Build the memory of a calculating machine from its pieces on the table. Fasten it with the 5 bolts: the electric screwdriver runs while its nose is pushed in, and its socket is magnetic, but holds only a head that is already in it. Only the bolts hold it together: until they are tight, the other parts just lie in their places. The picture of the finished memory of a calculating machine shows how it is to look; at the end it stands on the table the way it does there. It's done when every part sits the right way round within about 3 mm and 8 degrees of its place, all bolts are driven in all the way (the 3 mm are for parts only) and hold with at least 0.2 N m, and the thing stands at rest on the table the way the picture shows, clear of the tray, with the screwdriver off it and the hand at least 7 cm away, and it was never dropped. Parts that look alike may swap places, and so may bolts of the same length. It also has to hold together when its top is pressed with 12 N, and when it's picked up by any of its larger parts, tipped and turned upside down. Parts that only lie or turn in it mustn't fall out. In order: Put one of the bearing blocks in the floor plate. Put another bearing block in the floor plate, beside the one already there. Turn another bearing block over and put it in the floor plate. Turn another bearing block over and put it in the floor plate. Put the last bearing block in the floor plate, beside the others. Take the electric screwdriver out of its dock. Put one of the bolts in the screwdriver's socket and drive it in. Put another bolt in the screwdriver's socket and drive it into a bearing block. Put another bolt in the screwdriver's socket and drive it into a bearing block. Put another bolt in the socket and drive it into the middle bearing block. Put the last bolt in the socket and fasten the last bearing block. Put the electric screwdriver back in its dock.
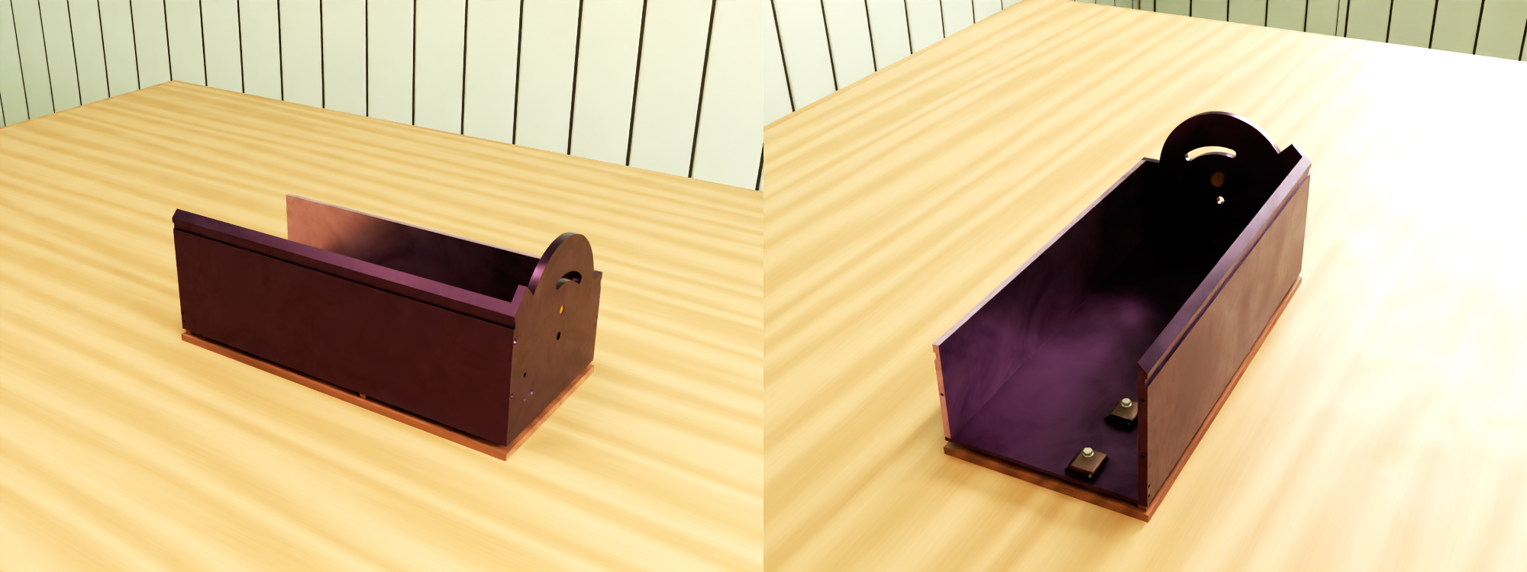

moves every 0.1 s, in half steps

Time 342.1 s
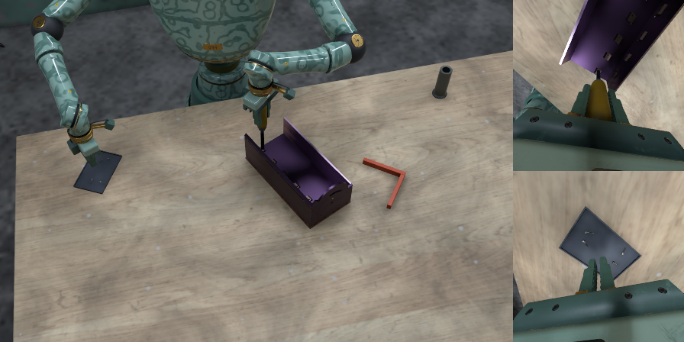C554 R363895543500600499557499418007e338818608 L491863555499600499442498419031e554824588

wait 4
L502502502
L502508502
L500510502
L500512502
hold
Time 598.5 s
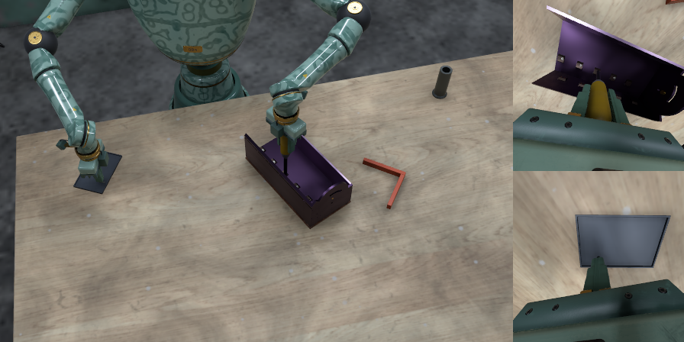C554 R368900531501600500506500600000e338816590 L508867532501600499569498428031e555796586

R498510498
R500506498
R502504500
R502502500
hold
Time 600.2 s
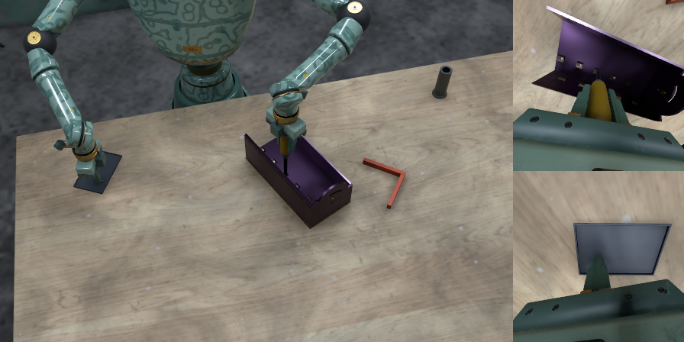C554 R365902533501600500506500600000e336816591 L508867532502600499569498428031e555796586

R504476499500506500507
R515468497500512500506
R520470494500516500500
R517478496500514500500
R513486499502510500500
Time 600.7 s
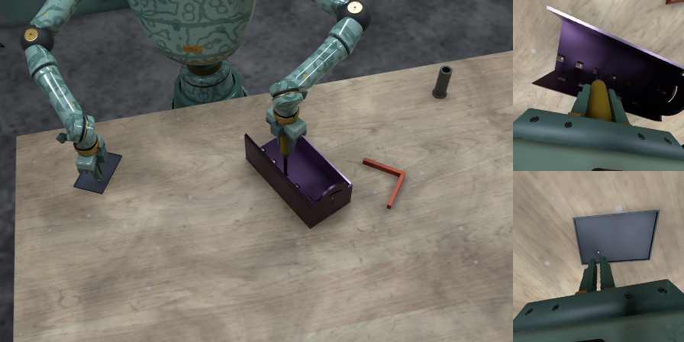C554 R368896532501600499515500599007e335813591 L508867532501600499569498428031e555796586

R504494499
hold
hold
hold
hold
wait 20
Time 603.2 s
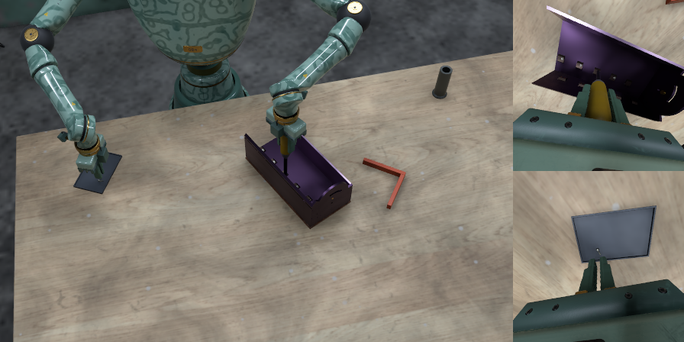C554 R369895532501600500518500598007e336813590 L508867532501600499569498428031e555796586

hold
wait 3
R502502500498500500500
R502512500497504493500
R502524502498506489500
R502536502498506489500
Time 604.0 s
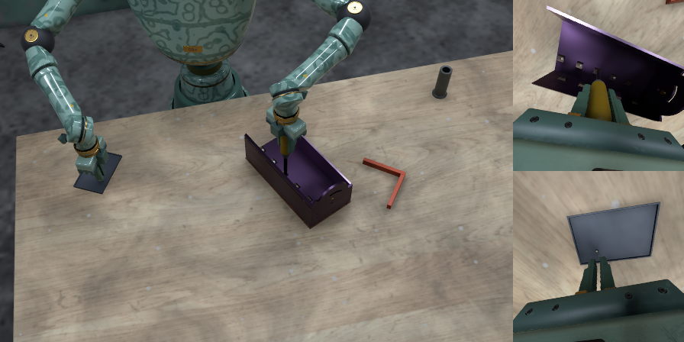C554 R369899532506600499521500598007e335815592 L508867532501600499569498428031e555796586

R504536501498504491500
R502526500
R502512500498502498500
R502506500
R502506500
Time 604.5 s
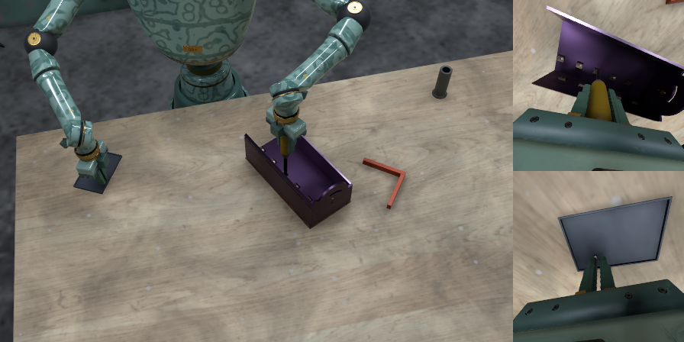C554 R370904533509600497523500597007e336819593 L508867532501600499569498428031e555796586

R500506500
R500504500
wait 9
R500498500
hold
hold
R502498500500500500492
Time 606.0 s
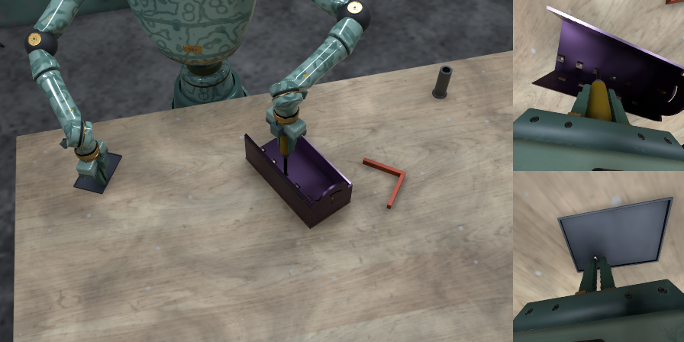C554 R370904533509600497523500597007e336819593 L508867532501600499569498428031e555796586

hold
hold
hold
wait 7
R500500500500500500514
R500500500500500500507
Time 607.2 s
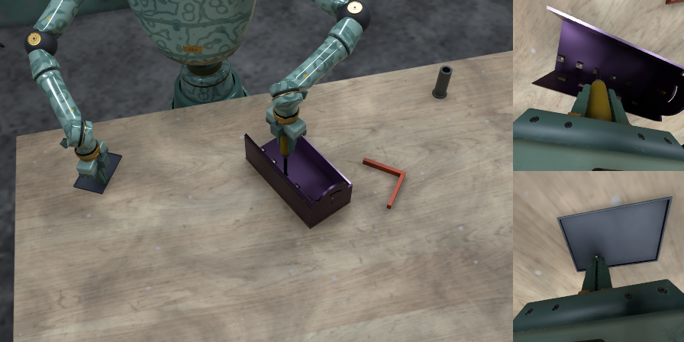C554 R370904533509600497523500597002e336819593 L508867532501600499569498428031e555796586

hold
hold
R500500498
R500502498
hold
hold
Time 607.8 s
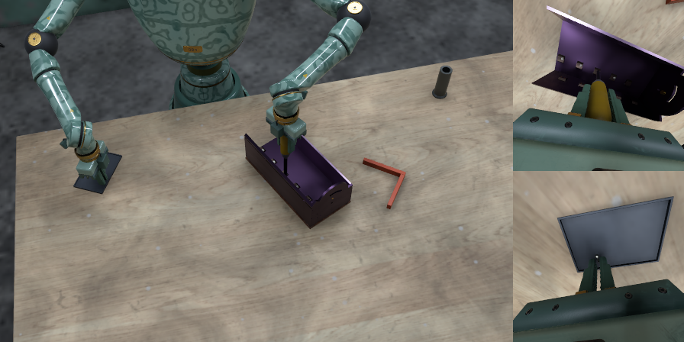C554 R370904533509600497523500597007e336819593 L508867532501600499569498428031e555796586

R500500500500500500493
hold
hold
hold
hold
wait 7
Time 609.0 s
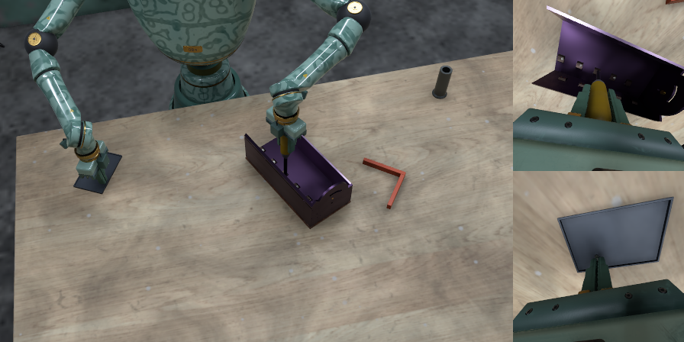C554 R370904533509600497523500597001e336819593 L508867532501600499569498428031e555796586

hold
hold
hold
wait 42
R500492500 L500502502
R500478500 L500488502
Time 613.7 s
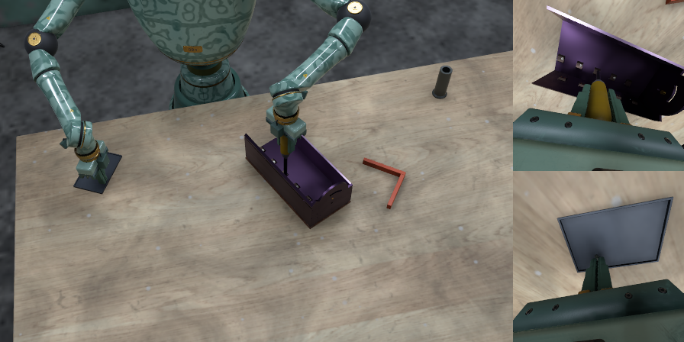C554 R370904533509600497523500597001e336819593 L508867532501600499569498428031e555796586

R506458501498492498500 L500462502
R516442503495480493500 L498434502
R527446506490466488500 L496406501
R537462508485452484500 L493394503
R545474508480444481500 L477396503
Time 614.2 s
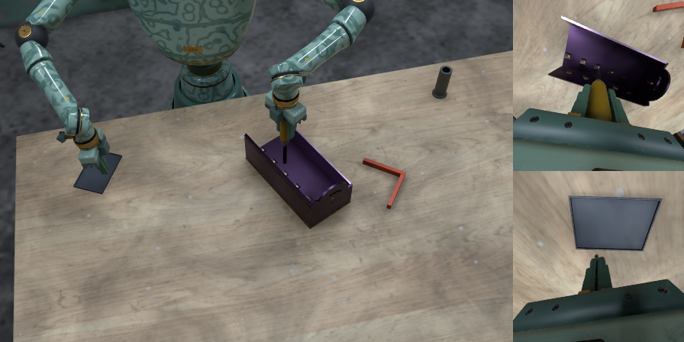C554 R375892533518598494500507600001e330814595 L508849532501600499569498428031e557788587

R549480509476440480500 L454404504
R549482511473440482500 L426420508
R549482511471440483500 L408438510
R549482509467442484500 L398456514
R549482509464444486500 L398466516
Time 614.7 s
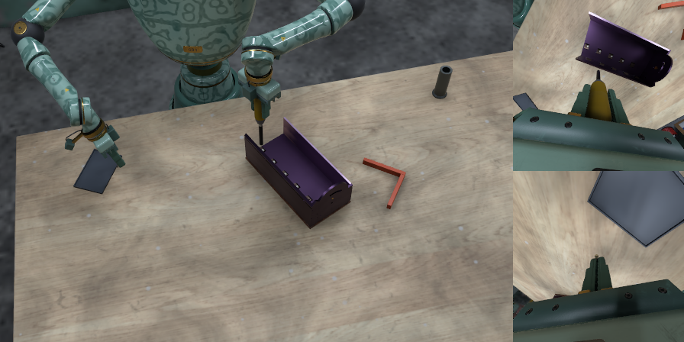C554 R387887535536592486455531584001e326815600 L491831534501600499569498428031e546777578

R549482511462446485500 L398470518
R547480508460446487500 L396472518
R547478510457448488500 L394472517
R547476509455450490500 L394474517
R547478510453452491500 L394472515
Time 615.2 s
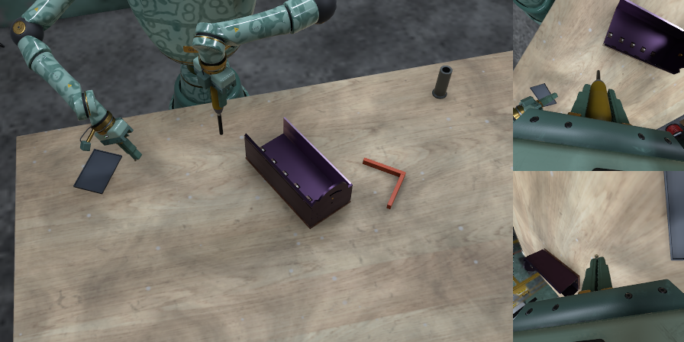C554 R402881537557579476428562530001e324818604 L460823539502600499569498428031e526769569

R547480510451452491500 L394470515
R545480510448454493500 L400472515
R545478510446458494500 L413478513
R547478510444460494500 L432494509
R547478510444462496500 L453516508
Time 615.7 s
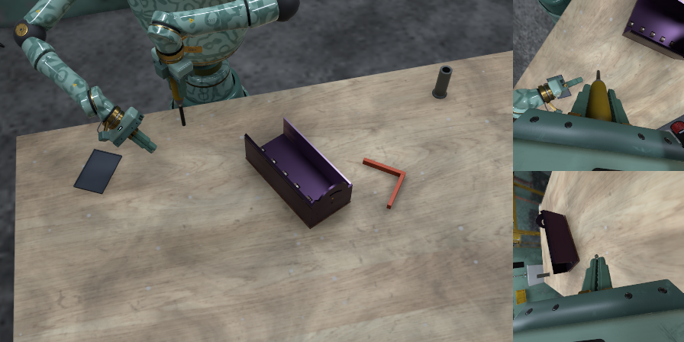C554 R414876540573561469431565468001e325822607 L436818542501600499569499428031e504764566

R545478508441466497500 L476526505
R547476509439468497500 L492522500
R549476511439470497500 L500512500
R546478512437472498500
R543480512441476499500
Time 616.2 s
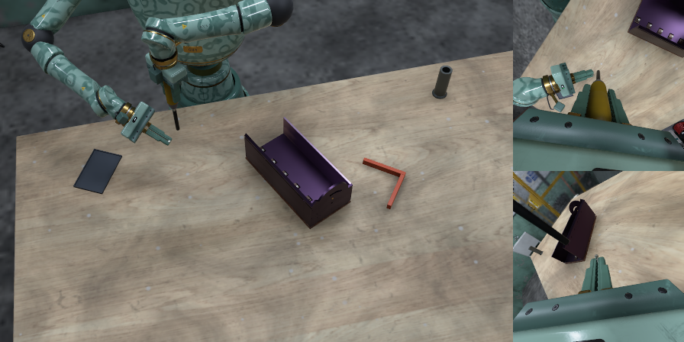C554 R427870542584541463449535421001e328830610 L433823543501600499569499428031e502767565

R537480510447482500500 L500498500
R531482509453486500500
R527484506459488499500
R520488504473492500500
R508494502488498499500
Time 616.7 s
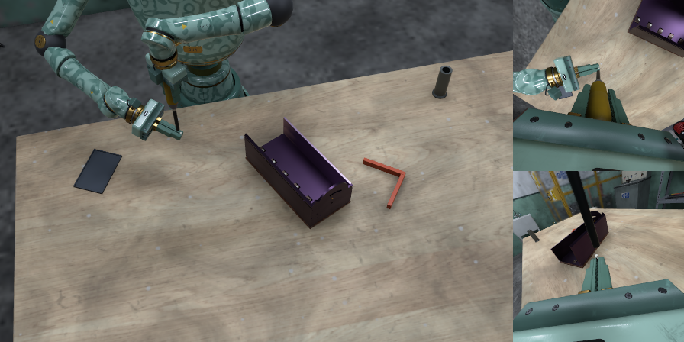C554 R434865544588526461459501409001e334838615 L433823543501600499569499428031e502767565

hold
hold
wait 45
L502500502
L507506506
L510514508
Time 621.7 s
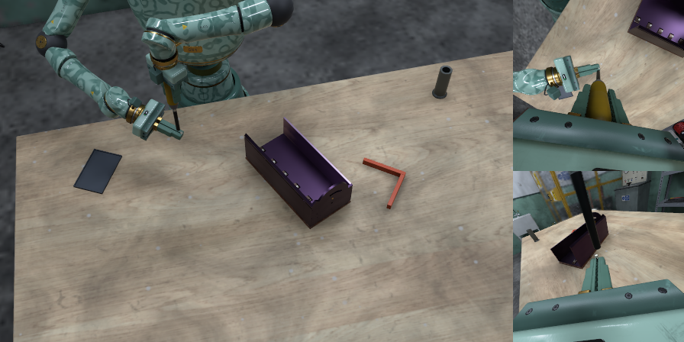C554 R434865544588525461459500409001e334839615 L433824543501600499569499428031e502767565

L508516508
L505514505
R500498502 L503510503
L502506502
L502502502
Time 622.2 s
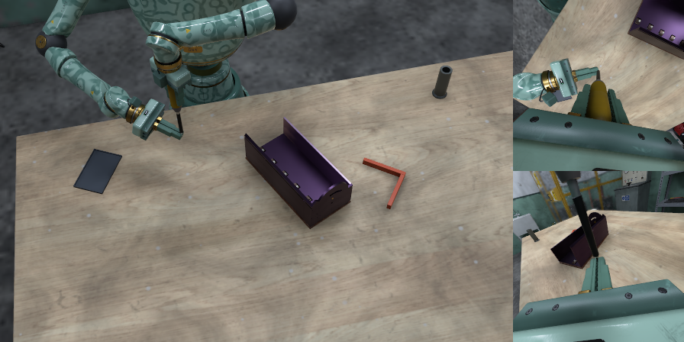C554 R434865544588525461459500409001e334839615 L434828544501600499569499428031e504770565

L500502502
hold
hold
hold
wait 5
L502500500
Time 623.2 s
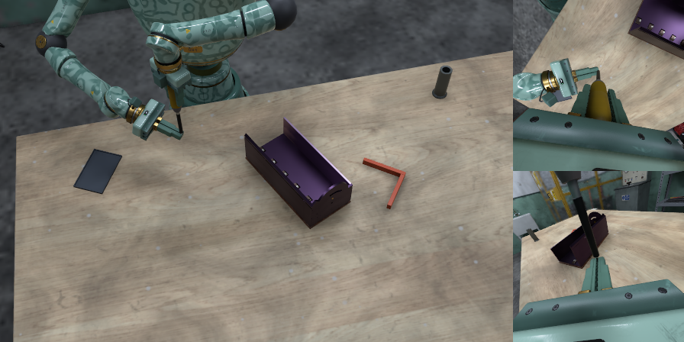C554 R434865544588525461459500409001e334839615 L434828544501600499569499428031e504770565

L502498498
hold
L503500503
L503500505
L501500506
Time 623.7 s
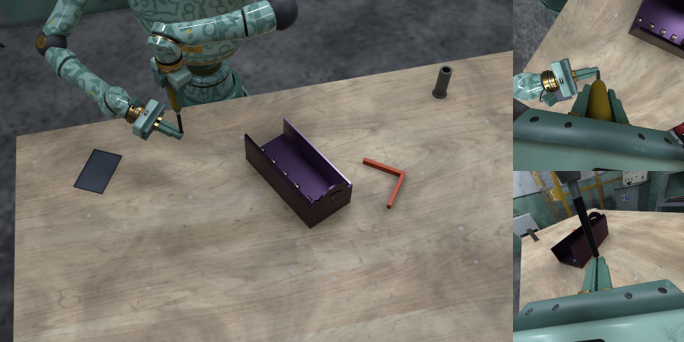C554 R434865544588525461459500409001e334839615 L435828544500600499569499428031e505770565

hold
L498500502
hold
L498500500
L500498500500508500500
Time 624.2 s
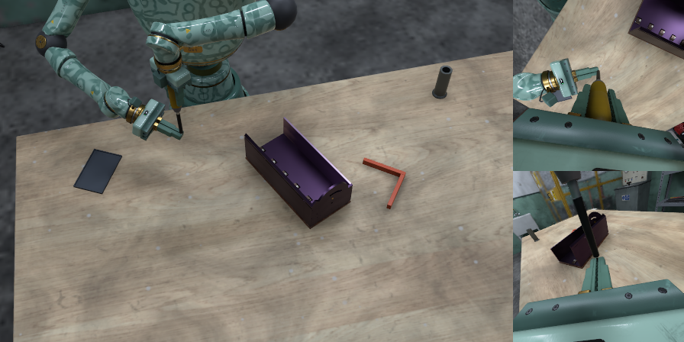C554 R434865544588525461459500409001e334839615 L434828544501600499569499428031e504770565

L502498502500520500500
L502500502500528500500
L502500502500532498500
L502500502500532498500
L502500502500530500500
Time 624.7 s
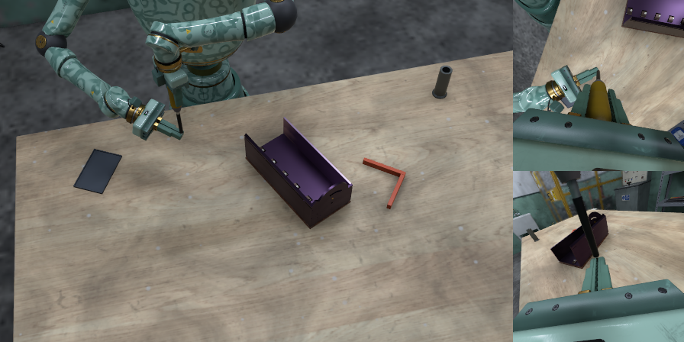C554 R434865544588525461459500409002e334839615 L434828544501600498550498413031e504772564

L502500500502530500500
L502500500502530498500
L500500500500530498500
L500500502500532500500
L502500502500532500500
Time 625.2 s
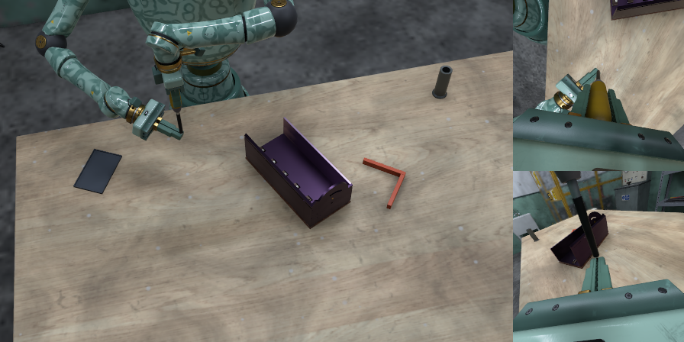C554 R434865544588525461459500409002e334839615 L434828544500600498523498403031e505775564

L502500502500530500500
L502500500500530498500
L502498500500530498500
L502498502500530498500
L502498502500530498500
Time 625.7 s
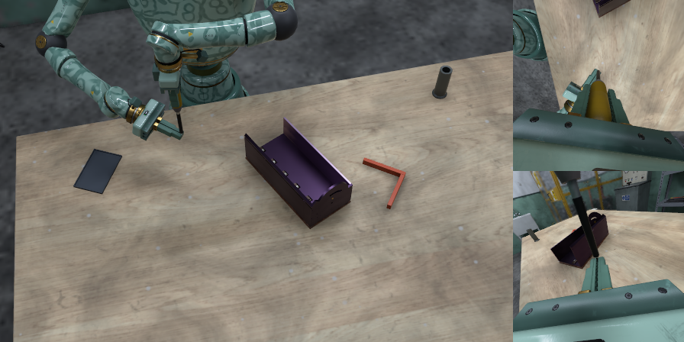C554 R434865544588525461459500409002e334839615 L434828544500600498495498400031e505778563

L500500502500530498500
L500500500502530498500
L500498500502530500500
L502496502500530500500
L502496502500530500500e496516499
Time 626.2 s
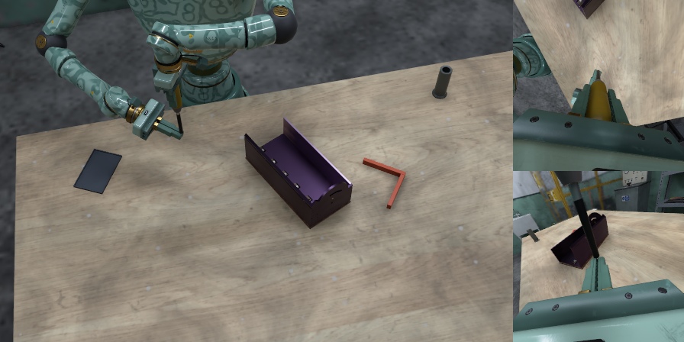C554 R434865544588525461459500409002e334839615 L434828544499600498467498406031e504781563

L500498502500530498500
L500500502500522498500
L500500502
L502500500
hold
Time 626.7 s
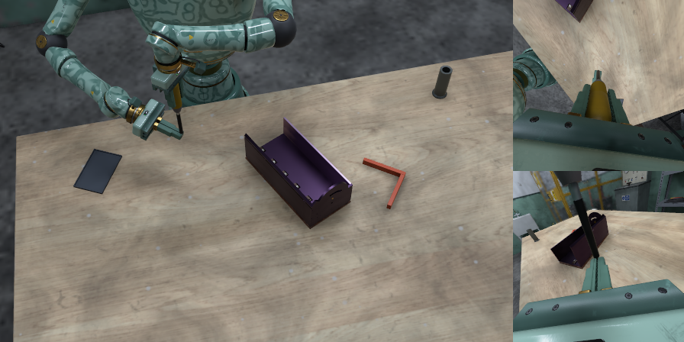C554 R434865544588525461459500409001e334839615 L434828544499600498453498412031e504783563

hold
hold
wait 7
L502496502
L500494502
hold
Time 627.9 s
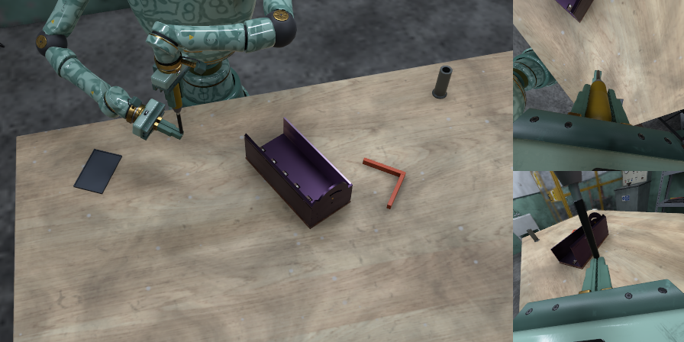C554 R434865544588525461459500409001e334839615 L434828544500600498453498412031e504783563

L500496502500494500500
L502496502500472500500
L502496502502448500500
L502496502502436500500
L502496502500440498500
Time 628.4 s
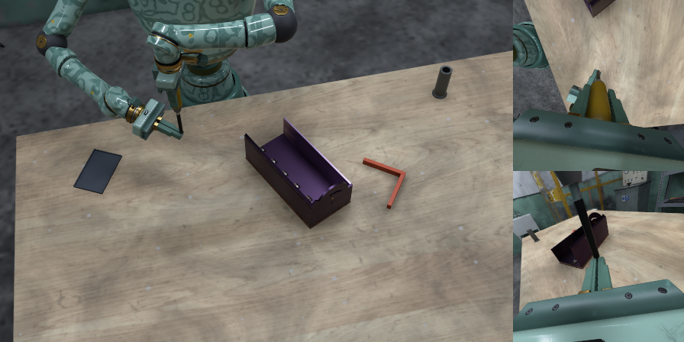C554 R434865544588525461459500409001e334839616 L434828544500600498484498401031e505780563

L500496502500464498500
hold
L502496502500498500500
hold
hold
